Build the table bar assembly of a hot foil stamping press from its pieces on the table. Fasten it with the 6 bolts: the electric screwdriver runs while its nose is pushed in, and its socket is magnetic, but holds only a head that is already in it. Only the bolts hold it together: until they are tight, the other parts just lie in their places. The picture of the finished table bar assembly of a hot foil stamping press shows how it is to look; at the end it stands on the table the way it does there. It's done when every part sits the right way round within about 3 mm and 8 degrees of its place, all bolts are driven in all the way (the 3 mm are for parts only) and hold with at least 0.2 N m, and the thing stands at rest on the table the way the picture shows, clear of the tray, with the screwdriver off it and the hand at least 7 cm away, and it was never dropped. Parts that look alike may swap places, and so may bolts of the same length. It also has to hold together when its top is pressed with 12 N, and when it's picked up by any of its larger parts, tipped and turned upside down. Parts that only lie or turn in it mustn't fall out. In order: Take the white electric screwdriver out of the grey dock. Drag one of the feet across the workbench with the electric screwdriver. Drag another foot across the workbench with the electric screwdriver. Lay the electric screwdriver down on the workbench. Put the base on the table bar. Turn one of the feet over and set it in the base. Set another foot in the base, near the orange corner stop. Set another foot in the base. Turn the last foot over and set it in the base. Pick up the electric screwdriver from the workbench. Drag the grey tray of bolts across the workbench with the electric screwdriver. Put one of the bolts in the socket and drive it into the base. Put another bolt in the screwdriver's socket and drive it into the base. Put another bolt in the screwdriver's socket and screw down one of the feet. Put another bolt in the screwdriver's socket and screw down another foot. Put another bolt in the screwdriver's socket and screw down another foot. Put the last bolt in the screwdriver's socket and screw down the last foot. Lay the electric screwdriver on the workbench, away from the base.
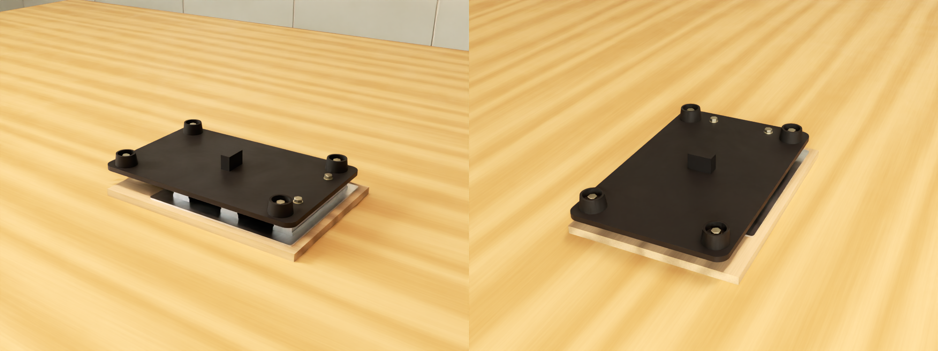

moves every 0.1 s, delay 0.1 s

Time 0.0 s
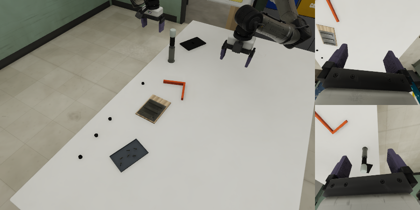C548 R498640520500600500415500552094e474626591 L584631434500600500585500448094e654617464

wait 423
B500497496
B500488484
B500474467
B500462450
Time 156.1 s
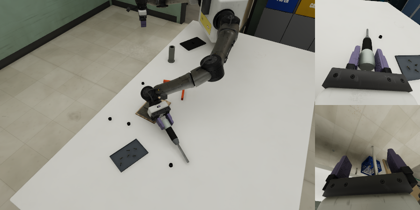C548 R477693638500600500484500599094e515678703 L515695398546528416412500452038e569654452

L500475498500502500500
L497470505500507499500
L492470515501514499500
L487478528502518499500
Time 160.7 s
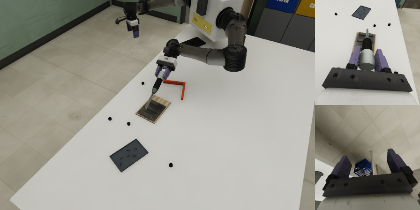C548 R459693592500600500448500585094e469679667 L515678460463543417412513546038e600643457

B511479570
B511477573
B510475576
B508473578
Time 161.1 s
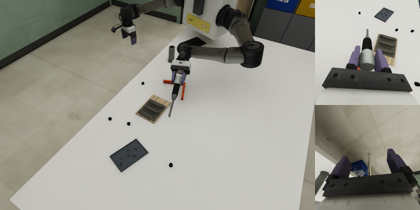C548 R455693571500600500433500574094e449679643 L535678452479543412405513529038e623643467

B507470580
B506468582
B505467584
B503466585
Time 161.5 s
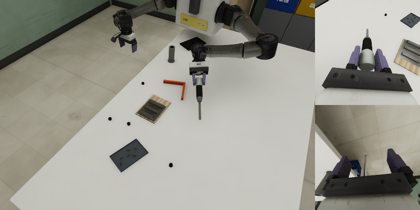C548 R457693548500600500417500555094e434679616 L563678451501543410401513505038e645643488

B500464586
B497463587
B495464588
B493464588
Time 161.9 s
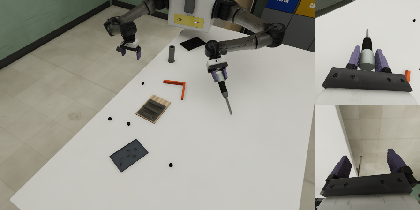C548 R466693528500600500405500532094e425679588 L593678462524543413403513479038e663643519

B491464588
B489465587
B486467587
B484469586
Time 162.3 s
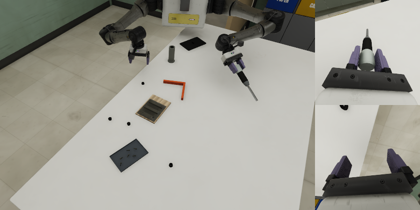C548 R480693514500600500400500506094e426679563 L621678483546543422412513455038e673643557

B484471585
L500499499499500500500 B483473584
B481475582
B480478580
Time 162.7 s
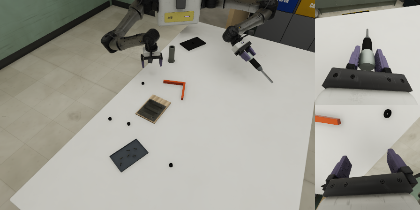C548 R501693508500600500402500481094e436679542 L644678513564542436426512434038e677643598

B481481578
L501499501 B482483575
B482485572
B482487569
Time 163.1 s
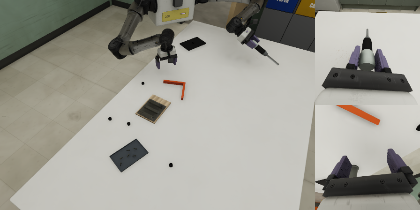C548 R522693509500600500409500459094e451679527 L660678547577543453443513419038e673643637

B484490566
B485492563
B486493559
B487494555
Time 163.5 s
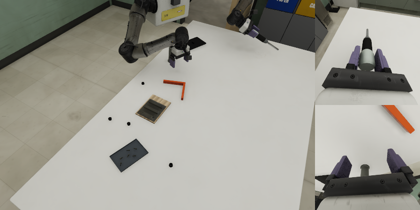C548 R542694515500600500419500442094e469679520 L670678580585543468460513409038e666643669

B489495552
B490496547
B491498543
B493498538
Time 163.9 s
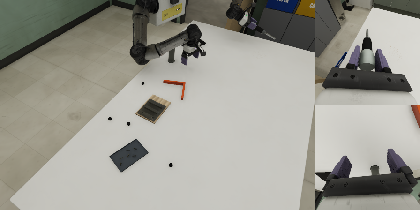C548 R557693522500600500428500430094e484679516 L674678605589543481474512404038e658643692

B494498534
B495499529
B496500524
B497500519
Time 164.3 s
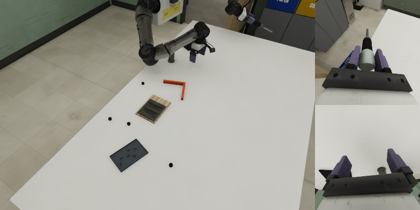C548 R568693528500600500435500424094e495679515 L676678622590543490483512402038e652643706

B498499515
B498499510
hold
hold
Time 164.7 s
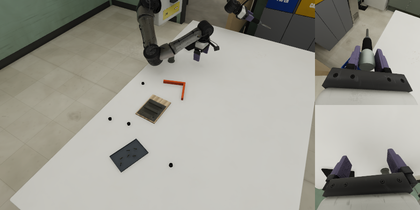C548 R572693531500600499438500421094e498679515 L677678629590543494487512402038e649643711

hold
hold
hold
hold
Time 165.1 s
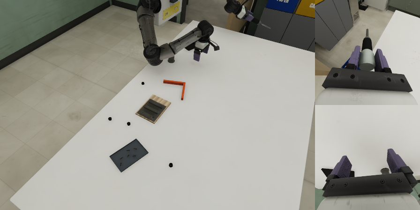C548 R572693531500600500438500421094e498679515 L677678629590543494487513402038e650643710

hold
hold
hold
hold
hold
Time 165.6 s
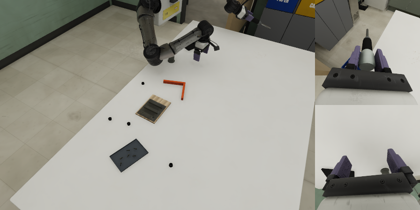C548 R572693531500600500438500421094e498679515 L677678629590543494487513402038e649643710

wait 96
L499499498
L497499494500502500500
L493498486500505500500
L488496477499509500500
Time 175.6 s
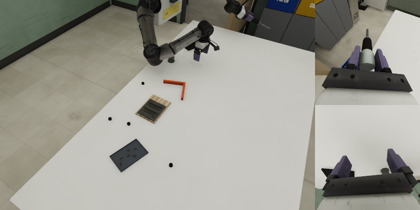C548 R572693531500600500438500421094e498679515 L676678627590543492485513402038e650642709

L483495467499513501500
L478495460499516502500
L475495456499517502500
L474496454499518502500e501495474
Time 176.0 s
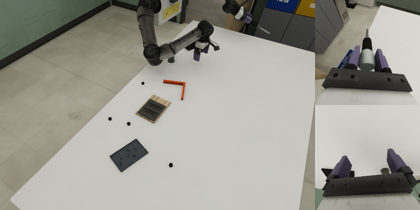C548 R572693531500600500438500421094e498679515 L666676610584546471463510408038e651642700

L474497453499518502500
L474496452500519502500
L473496452500519502500
L474496454500518502500
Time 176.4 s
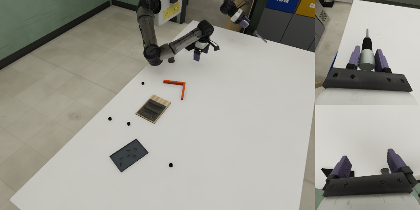C548 R572693531500600500438500421094e498679515 L656675592573548452441509420038e650640688

L474495455499518502500
L473495455500519502500
L471495454500519502500e495494471
L469495453500518502500
